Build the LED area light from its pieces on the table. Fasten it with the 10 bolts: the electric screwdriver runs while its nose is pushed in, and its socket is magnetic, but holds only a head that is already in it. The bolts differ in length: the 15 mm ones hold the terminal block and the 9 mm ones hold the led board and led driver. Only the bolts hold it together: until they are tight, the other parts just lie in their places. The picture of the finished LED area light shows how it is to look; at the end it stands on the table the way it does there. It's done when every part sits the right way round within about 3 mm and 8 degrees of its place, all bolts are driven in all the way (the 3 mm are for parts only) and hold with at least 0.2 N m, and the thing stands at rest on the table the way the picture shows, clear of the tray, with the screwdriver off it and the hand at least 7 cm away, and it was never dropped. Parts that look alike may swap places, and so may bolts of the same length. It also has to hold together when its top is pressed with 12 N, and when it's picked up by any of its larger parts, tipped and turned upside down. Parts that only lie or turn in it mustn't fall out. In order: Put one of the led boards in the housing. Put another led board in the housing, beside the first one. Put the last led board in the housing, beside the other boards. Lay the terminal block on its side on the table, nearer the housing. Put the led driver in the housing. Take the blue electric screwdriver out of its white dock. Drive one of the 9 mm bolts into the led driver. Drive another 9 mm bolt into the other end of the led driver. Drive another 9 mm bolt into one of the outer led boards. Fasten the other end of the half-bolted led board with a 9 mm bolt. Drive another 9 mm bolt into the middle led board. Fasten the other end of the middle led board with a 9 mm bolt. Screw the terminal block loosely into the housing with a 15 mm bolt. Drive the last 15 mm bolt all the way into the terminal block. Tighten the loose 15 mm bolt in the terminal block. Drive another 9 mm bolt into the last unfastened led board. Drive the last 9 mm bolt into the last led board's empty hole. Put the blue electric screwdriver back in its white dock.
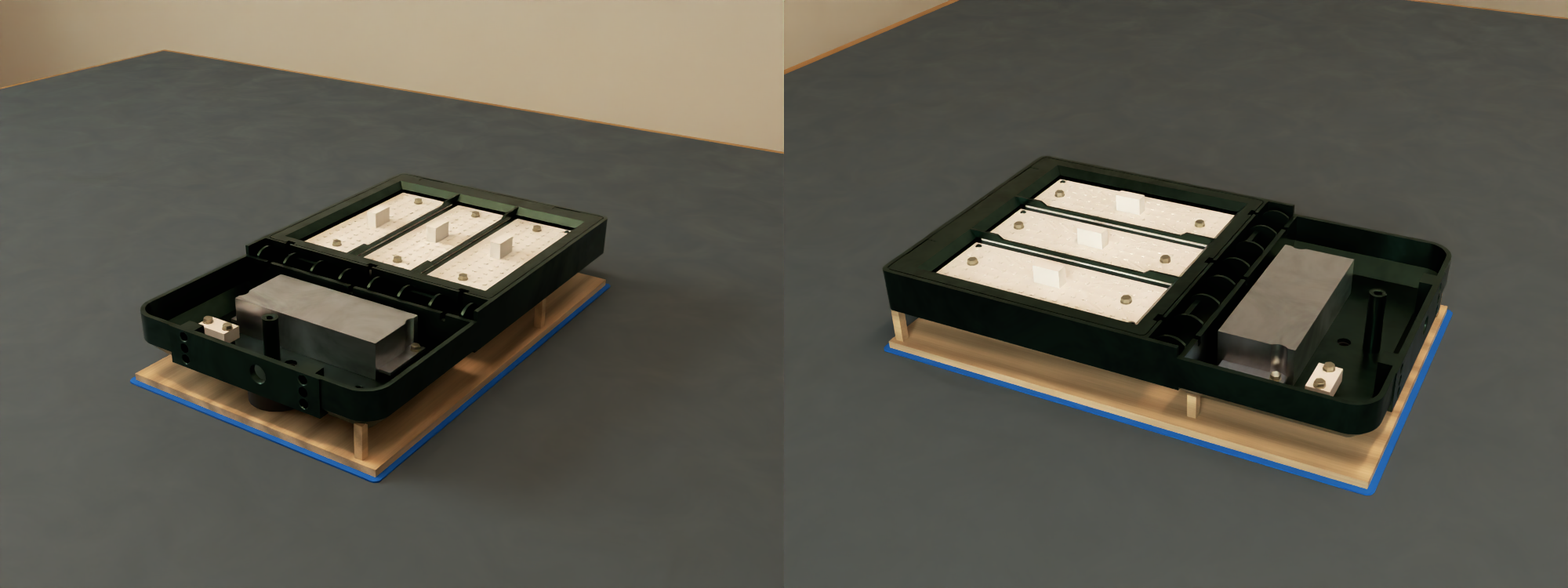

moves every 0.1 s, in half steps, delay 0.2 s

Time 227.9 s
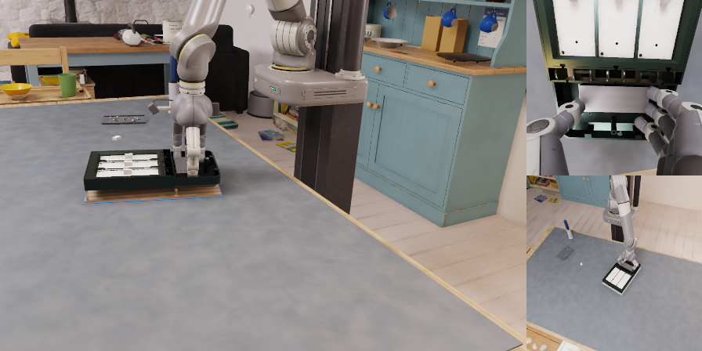C522 R461608538495600499479500598099t500439676i530560678m500562677r470549678e489465595

Rt500515500
hold
R500508500i500490501m500488501r500501500
Rt500508500i500495501m500493501r500506500
Rt500496501i500504501m500502501r500515500
Rt500489500i500509500m500508501r500519500
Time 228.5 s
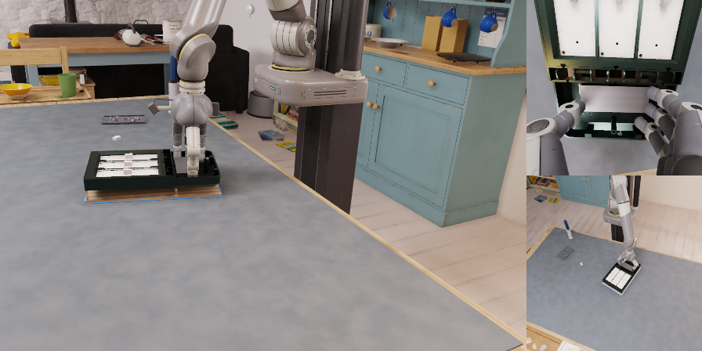C522 R461608538495600498479501598099t500439676i530560678m500562677r470550678e489465595

Rt500488500i500509500m500508500r500515500
Rm500506500
Rt500496500
Rm500501500
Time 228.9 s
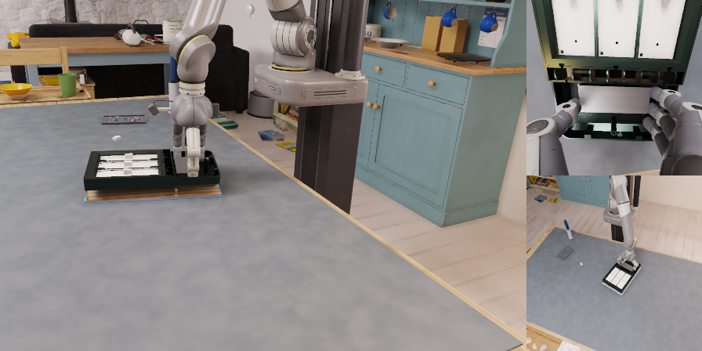C522 R461609538495600498479501598116t500430676i530568678m500569678r470568678e488466595

hold
hold
hold
hold
hold
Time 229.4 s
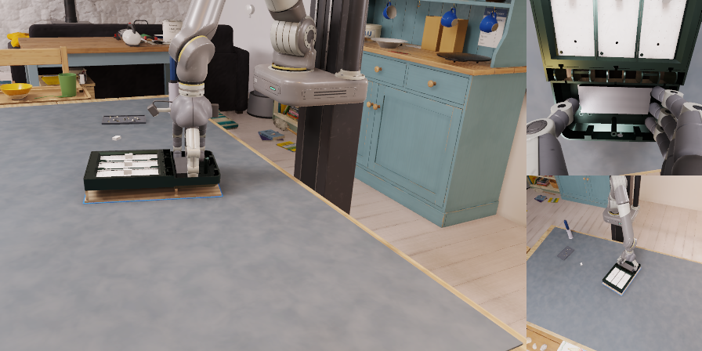C522 R461609538496600498480501598120t500427676i530570678m500570678r470569678e488466595

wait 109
R500496500
R498480501
R499460502
R499442509
R498434520500498500500t500505500i500496500m500496500r500496500
R497440545500492500500i500499500m500498500r500499500
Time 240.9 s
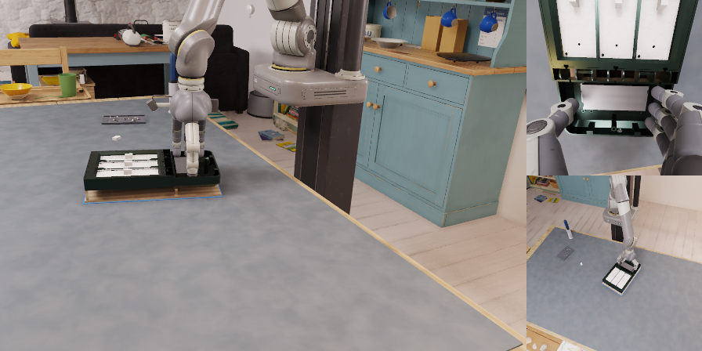C522 R460603538495600498480501598120t500427676i530570678m500570678r470569678e491462600

R496452570500488500500t500510501i500496501m500496501r500496501
R497460587500488500500t500517501i500492501m500493501r500493501
R497466595500488500500m500492501r500492501
R494466596501486502500t500516500i500491500m500491500r500491500
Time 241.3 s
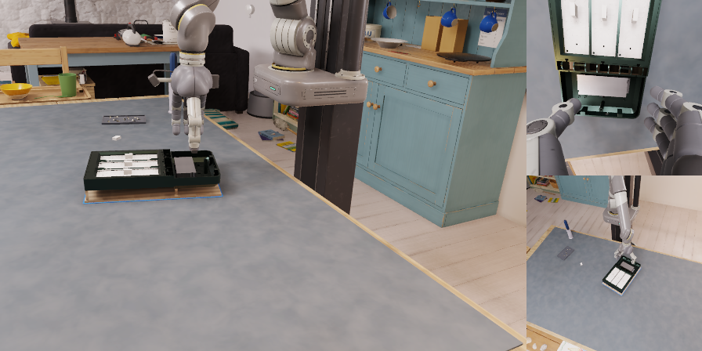C522 R459591550495600497473502596110t500434676i530567679m500567679r470567679e497453614

R491466595501486504500i500494500m500493500r500493500
R495466594501488504500t500511499i500493500m500493500r500493500
R492468590500488506500t500508498i500493499m500493499r500493499
R474468579498488507500t500510498i500491499m500492499r500492499
